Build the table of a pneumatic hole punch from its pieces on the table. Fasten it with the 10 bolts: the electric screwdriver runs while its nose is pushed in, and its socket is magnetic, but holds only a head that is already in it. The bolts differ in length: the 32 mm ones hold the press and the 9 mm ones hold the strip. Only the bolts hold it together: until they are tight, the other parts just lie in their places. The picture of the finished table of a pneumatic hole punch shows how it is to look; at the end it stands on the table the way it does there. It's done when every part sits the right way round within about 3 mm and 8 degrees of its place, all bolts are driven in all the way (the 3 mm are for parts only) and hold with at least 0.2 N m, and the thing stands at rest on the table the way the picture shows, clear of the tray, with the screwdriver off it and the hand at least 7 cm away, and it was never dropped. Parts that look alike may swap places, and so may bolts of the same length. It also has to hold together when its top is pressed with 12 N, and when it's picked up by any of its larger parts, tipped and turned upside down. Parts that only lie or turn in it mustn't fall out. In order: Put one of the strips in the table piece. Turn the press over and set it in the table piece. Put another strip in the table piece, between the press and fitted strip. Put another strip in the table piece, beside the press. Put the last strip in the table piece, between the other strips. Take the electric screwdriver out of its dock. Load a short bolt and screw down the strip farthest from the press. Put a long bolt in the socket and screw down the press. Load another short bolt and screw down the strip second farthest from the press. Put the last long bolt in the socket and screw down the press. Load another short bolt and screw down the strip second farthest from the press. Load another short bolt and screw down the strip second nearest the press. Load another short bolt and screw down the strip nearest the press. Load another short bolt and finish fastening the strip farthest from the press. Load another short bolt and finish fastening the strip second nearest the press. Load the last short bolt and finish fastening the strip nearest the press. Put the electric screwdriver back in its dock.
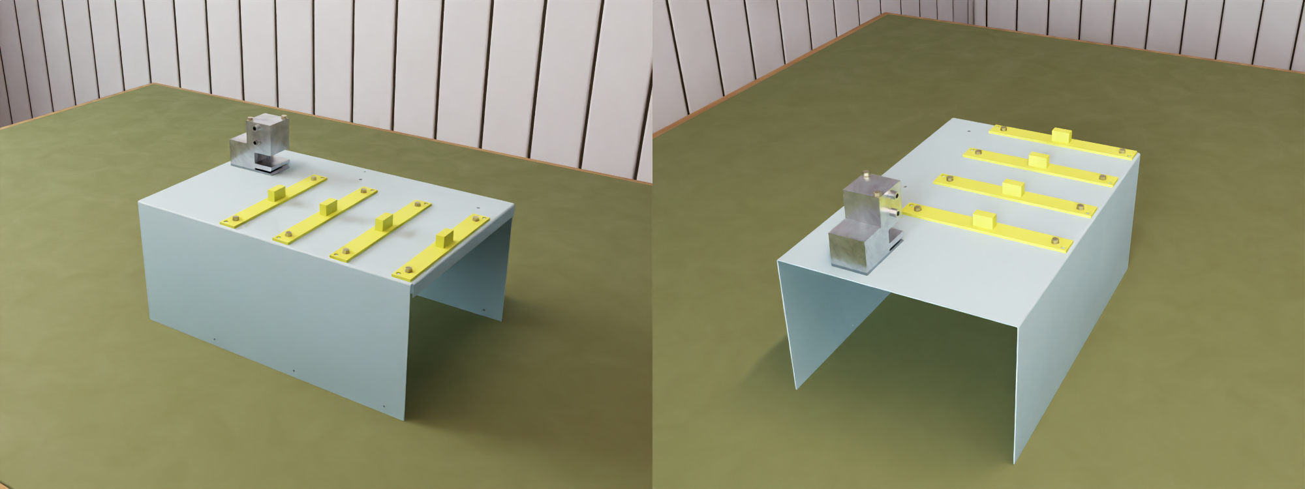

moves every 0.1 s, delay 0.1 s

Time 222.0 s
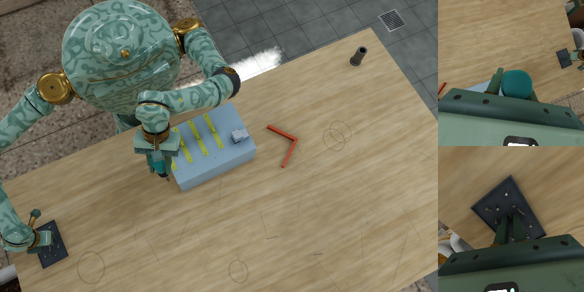C572 R342841272499600500599501512011e308777336 L458740313497588453400501509033e503735379

R501501501500500500497
hold
hold
hold
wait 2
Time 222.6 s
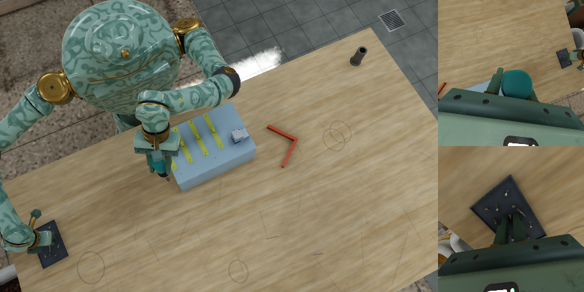C572 R342841272499600500599501512011e308777336 L458740313497588453400501509033e503735379

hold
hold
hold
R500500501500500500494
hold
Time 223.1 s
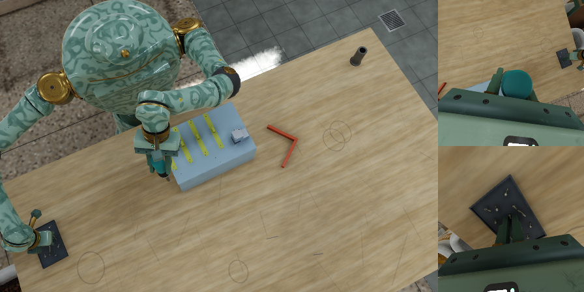C572 R342841272499600500599501512002e308777336 L458740313497588453400501509033e503735379

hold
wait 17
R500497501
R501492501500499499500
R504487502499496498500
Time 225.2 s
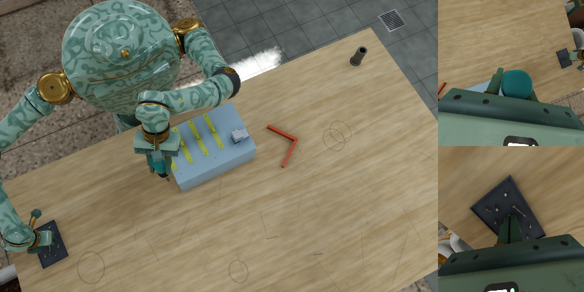C572 R343840272500600500599500513002e308777336 L458740313497588453400501509033e503735379

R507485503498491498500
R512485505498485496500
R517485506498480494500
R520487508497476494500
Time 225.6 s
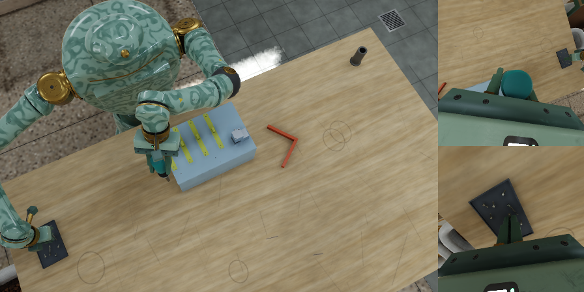C572 R347834274505600498596496529003e307776337 L458740313497588453400501509033e503735379

R522489510496474494500
R523489510496474493500
R524489510496474493500
R525490510494474493500
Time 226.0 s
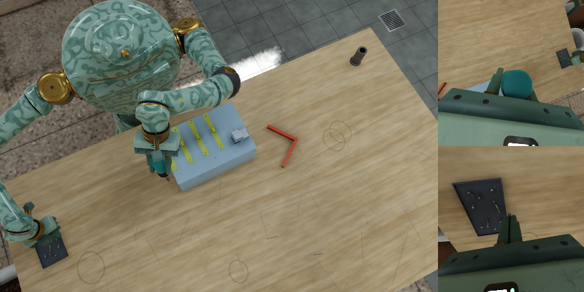C572 R356829278515599496577491564002e305775339 L458740313497588453400501509033e503735379

R525490510493475493500
R524489510493475494500
R523489511492474494500
R522489511491475494500e497495503
